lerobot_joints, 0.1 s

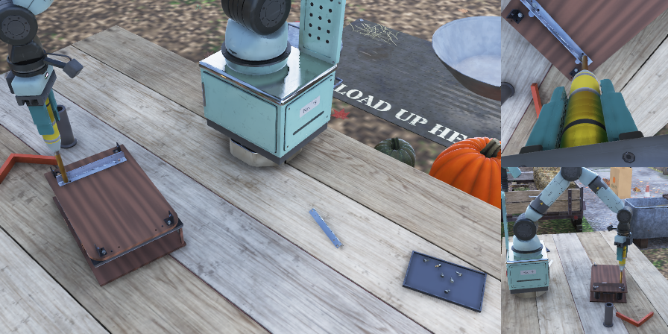R joints 10 34 -11 101 8 46 22, 466 -180 241, -1 0 -100, 73 68 -1, 35. Camera 835 708 871, -56 -51 -66, -67 75 -1
{"j1.pos": 9.6, "j2.pos": 33.9, "j3.pos": -11.0, "j4.pos": 100.9, "j5.pos": 8.3, "j6.pos": 46.2, "j7.pos": 22.2, "grip.pos": 37}

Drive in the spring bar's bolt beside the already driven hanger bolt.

{"j1.pos": 9.6, "j2.pos": 33.8, "j3.pos": -11.1, "j4.pos": 100.8, "j5.pos": 8.3, "j6.pos": 46.4, "j7.pos": 22.2, "grip.pos": 0}
